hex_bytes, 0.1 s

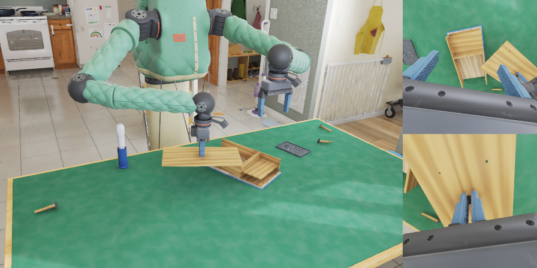R 17 625 1186, 0 100 0, 6 0 -100, 7. L 286 447 1201, 0 100 0, -89 0 -45, 110. Base. Camera 766, 1 42 91, 100 -2 0

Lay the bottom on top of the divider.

8E772E7EB8017FF904FFF8017FC801800800800000800800800
